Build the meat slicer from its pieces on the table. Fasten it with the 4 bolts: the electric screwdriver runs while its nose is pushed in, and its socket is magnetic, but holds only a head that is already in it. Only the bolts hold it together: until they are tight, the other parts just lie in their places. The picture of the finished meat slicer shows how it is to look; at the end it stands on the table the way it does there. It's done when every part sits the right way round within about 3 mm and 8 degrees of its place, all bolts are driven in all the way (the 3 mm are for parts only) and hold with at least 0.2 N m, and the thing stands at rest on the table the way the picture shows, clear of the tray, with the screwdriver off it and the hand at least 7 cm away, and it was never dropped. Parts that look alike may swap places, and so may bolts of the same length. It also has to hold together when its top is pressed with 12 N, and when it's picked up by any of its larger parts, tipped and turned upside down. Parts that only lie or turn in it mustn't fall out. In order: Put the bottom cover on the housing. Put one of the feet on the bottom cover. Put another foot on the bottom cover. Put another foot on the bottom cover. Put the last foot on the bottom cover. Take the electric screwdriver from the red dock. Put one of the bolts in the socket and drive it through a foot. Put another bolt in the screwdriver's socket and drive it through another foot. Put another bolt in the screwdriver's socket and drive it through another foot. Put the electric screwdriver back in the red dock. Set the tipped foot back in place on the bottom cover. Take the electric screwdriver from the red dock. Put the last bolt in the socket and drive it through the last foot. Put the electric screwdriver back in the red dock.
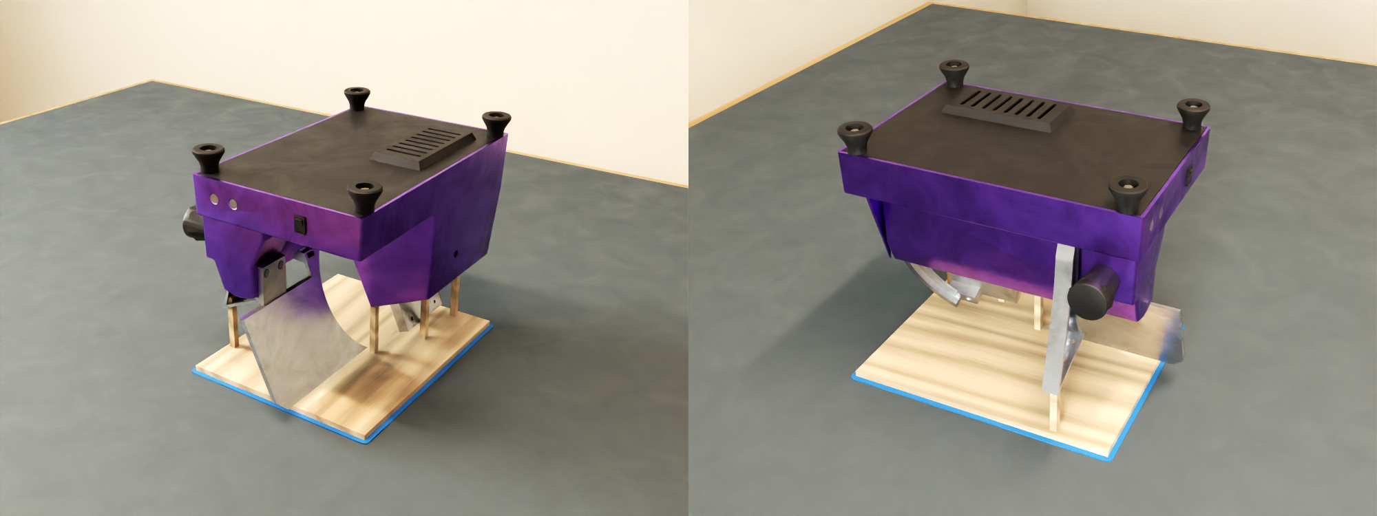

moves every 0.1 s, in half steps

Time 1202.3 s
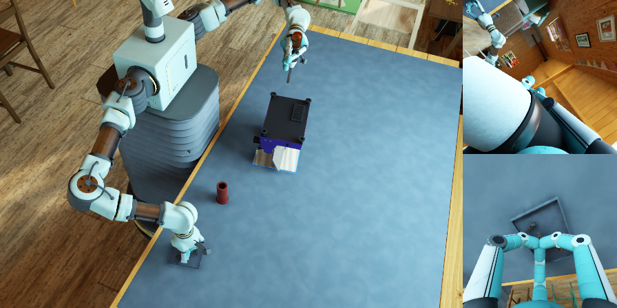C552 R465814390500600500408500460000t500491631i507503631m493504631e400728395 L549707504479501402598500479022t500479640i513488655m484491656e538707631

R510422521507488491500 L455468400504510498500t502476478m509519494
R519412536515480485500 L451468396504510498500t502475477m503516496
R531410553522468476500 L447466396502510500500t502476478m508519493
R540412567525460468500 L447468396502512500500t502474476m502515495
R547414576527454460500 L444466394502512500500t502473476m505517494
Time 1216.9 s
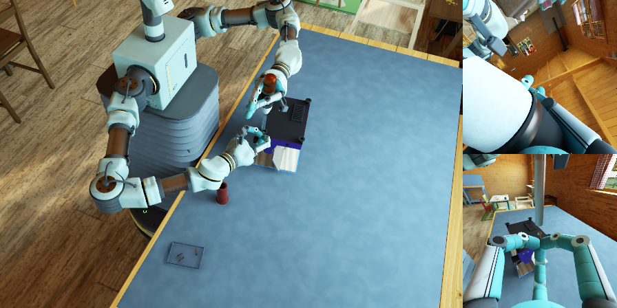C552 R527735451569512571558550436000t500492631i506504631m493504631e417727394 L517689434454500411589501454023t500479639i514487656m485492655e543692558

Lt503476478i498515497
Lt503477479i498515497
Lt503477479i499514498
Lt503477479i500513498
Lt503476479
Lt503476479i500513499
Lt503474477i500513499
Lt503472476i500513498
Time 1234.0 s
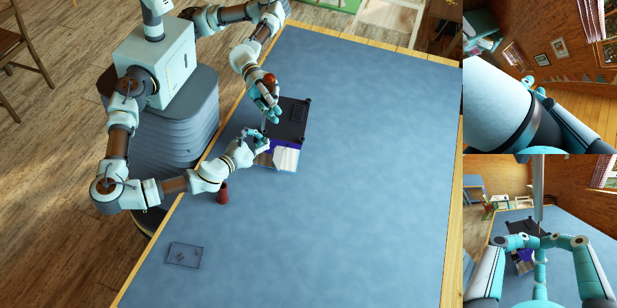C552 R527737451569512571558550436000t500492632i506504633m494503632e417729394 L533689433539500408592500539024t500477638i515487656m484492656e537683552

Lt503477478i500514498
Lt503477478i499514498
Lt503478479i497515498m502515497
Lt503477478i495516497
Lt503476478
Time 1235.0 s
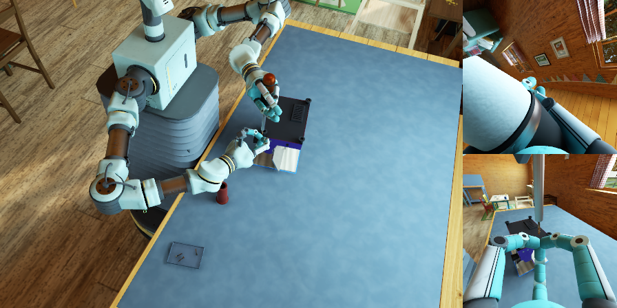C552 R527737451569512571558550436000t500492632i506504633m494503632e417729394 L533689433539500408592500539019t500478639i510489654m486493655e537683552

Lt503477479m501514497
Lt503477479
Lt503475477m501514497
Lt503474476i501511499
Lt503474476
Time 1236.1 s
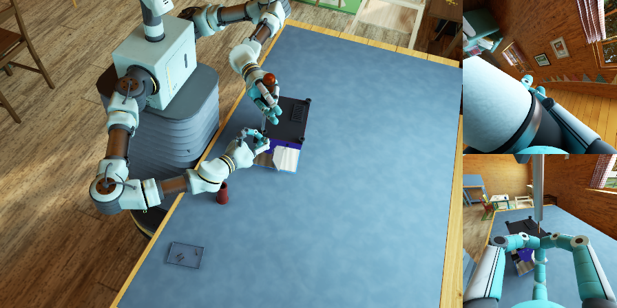C552 R527737451569512571558550436000t500492632i506504633m494503632e417729394 L533689433539500408592500539022t500482642i517485657m486493655e537683552

Lt503477479i502512499
Lt503474477i499514498
Lt503474477i497515498m499513498
Lt503476478
Lt503477478i496515497
Lt503476478i497515497m499513498
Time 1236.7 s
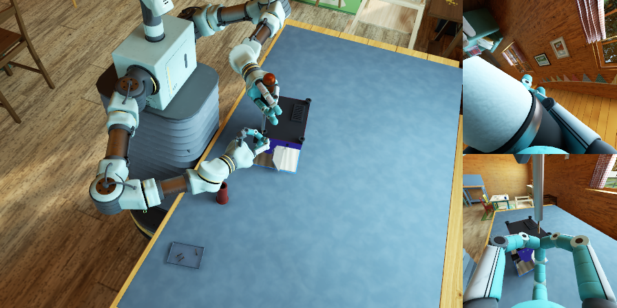C552 R527737451569512571558550436000t500492632i506504633m494503632e417729394 L533689433539500408592500539026t500477638i517485657m484492655e537683552

Lt503477479i496516497
Lt503478480i496516497m500513498
Lt503477479i496516496
Lt503475478i496516496
Lt503474477i498515496
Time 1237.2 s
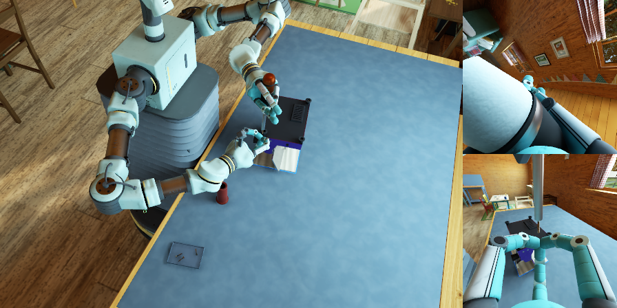C552 R527737451569512571558550436000t500492632i506504633m494503632e417729394 L533689433539500408592500539022t500483642i515486656m483491656e537683552

Lt503474476i496516496m502514498
Lt503473477i497516496
Lt503475477i499514496
Lt503475477i502512497m505515497
Lt503473476i502511498
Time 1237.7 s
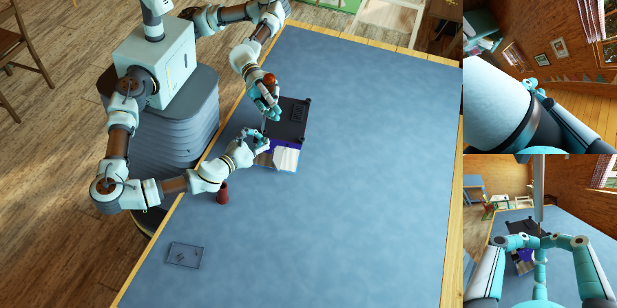C552 R527737451569512571558550436000t500492632i506504633m494503632e417729394 L533689433539500408592500539020t500479640i508491652m481490657e537683552

Lt503476478i505510500m506516496
Lt503476477i507509501m507517495
Lt503475477i506509501m509518495
Lt503476478i506509501m505516496
Lt503478479m510519494
Lt503476478i503510500m504516496
Lt503476478m509518493
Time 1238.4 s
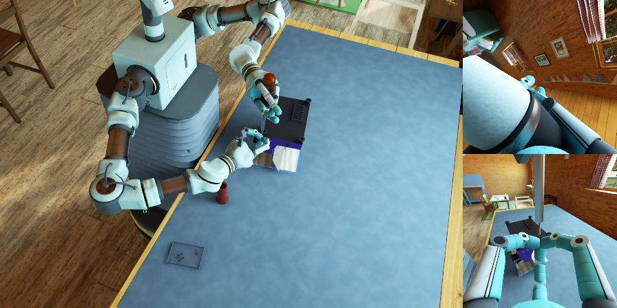C552 R527737451569512571558550436000t500492632i506504633m494503632e417729394 L533689433539500408592500539022t500479639i514488655m485492656e537683552

Lt503477479i501511499
Lt503475478i499512498m506516494
Lt503476478m498512497
Lt503474477i498513498m494510499
Lt503474477i500511499
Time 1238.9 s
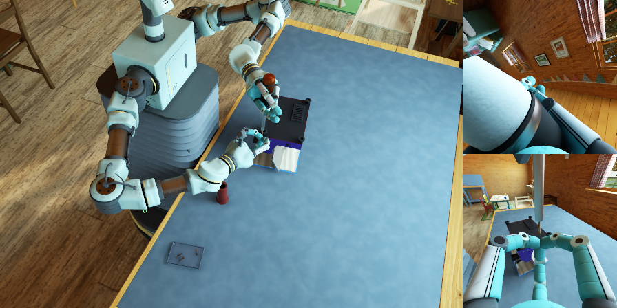C552 R527737451569512571558550436000t500492632i506504633m494503632e417729394 L533689433539500408592500539015t500481641i512489655m490495653e537683552

Lt503474476m495511500
R496496502 L498494504t503473476i500512499m495511500
R494498499t500502499i498499498m502499499 L498492504t503475477i500512499
R490498495500500502500t500497500i503501500m497502500 L501490510502502500500t503475477
R486500497505500510500t500495500i505503500m495503500 L508490521502504500500t503473475m500514497
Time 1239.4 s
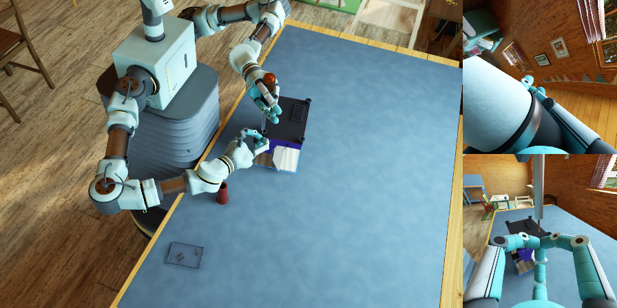C552 R526738450569512571558550436000t500492633i507504633m493504632e416729394 L533689433539500408592500539021t500482642i515486656m485492655e537683553

R487502507510502521500t500495500i505503500 L519494538504508502500t503473475i499513498
R495506531518502541500t500495500i504503500m496503500 L534504561506512501500t503474476m500514497
R507510556525504558500t500497500 L543516580508516503500t503476478i498514498m498512499
R519512583531508576500e566434502 L548526590508518501500t503476477i498514498
R531514598536512585500i501500500 L550530594506520501500t503473475
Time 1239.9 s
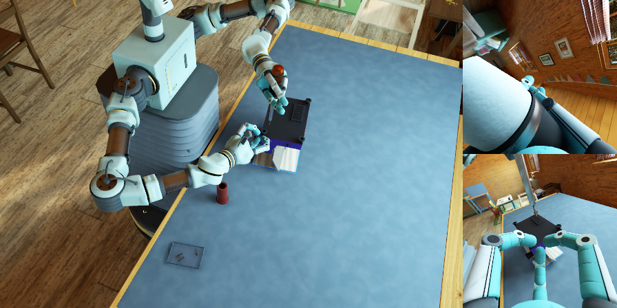C552 R526740456565522572539572443013t500485632i512508632m488508632e420723393 L539691444531503405595500531021t500482642i514487656m484492655e542685568

R536512609537518595500e612386520 L553534596506522501500t503473475
R538516613539524601500 L557538599506524501500t503475476
R538514617535530603500 L559538601504524502500t503476477
R540514617533534603500e640352582 L557536603504524502500t503477478i497514497
R541516619529538604500 L555538604502524502500t503477478m502514497
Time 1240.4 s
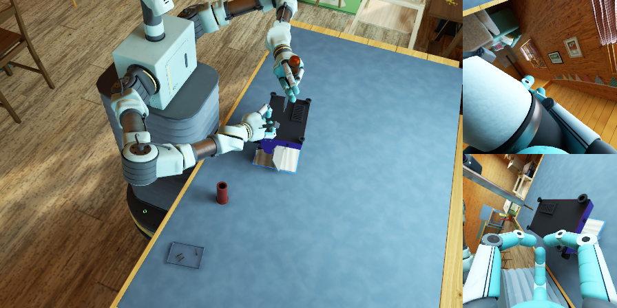C552 R533744477554542572480590462013t500485632i513507633m488508632e445698401 L549698462517506402598500517024t500477638i513487656m483491656e547693592

R543518619527544604500 L558540605502524502500t503477479i498514497
R545516619523548604500 L557542603500524500500t503478479m502514497
R547516620521552603500 L557542603500524500500t503476478
R547518622517556603500 L555544604498526500500t503474476i502512499
R545522623515558601500 L555544604498526500500t503476478m500513498
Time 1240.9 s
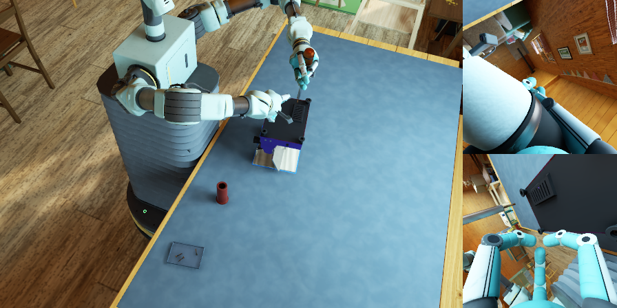C552 R543749503535566567412548498013t500485632i513507633m488508632e471675429 L562708484499504400600500499018t500479640i510489654m486493655e546702612

R543526621511562597500 L553544600496524500500t503476477
R541534619506562594500e594486682 L548542594496522500500t503476477i502512499m500513498
R535536605501560584500e582512657 L541542581496518500500t503476478i500513499
R528538590499554574500e571536622 L532540563496516500500t503478479i501513499
R518534565497542556500e555542581 L520536540t503478479i501513499
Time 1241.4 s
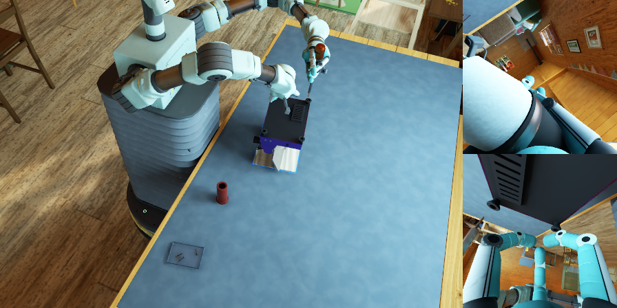C552 R551757526514579560409486539013t500485632i513507633m488508632e489671463 L572717503485500401599500485023t500479639i514487656m484492656e544711622

R512526543498530540500 L508530519t503477479i500513498m502514497
R504514524498518522500e525530528 L501522506t503478479i500513498
R501506512499510510500 L496514500t503478479
R496500504 L496506498t503477479i499514498
Lt503479481
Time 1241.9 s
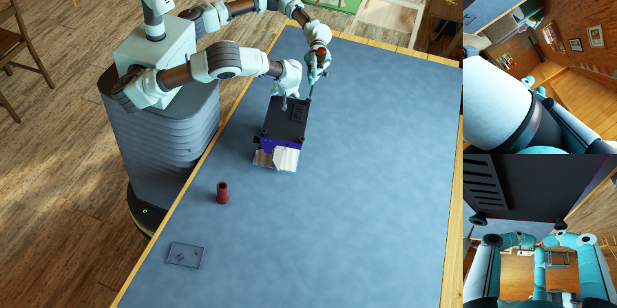C552 R553760532507582557419471551013t500485632i513507633m488508632e494675470 L574722506483499402598500483022t500477638i513488655m486493655e544715622

Lt503479481
Lt503477479
Lt503475478m500513498
Lt503475478
Lt503477479m500513498
Lt503476478
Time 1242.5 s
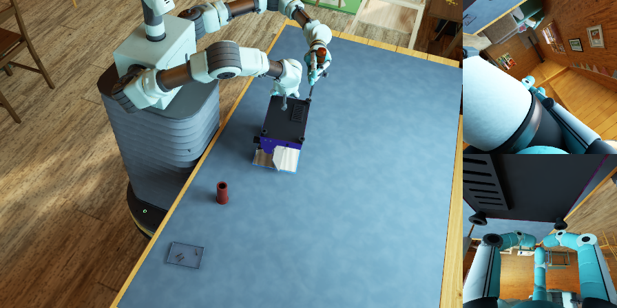C552 R553760532507582557419471551013t500485632i513507633m488508632e494675470 L574722506483499402598500483020t500482642i513488655m484492656e544715622

Lt503474477
Lt503476479m501513497
Lt503478479
Lt503475477m501514497
Lt503474477m501513498
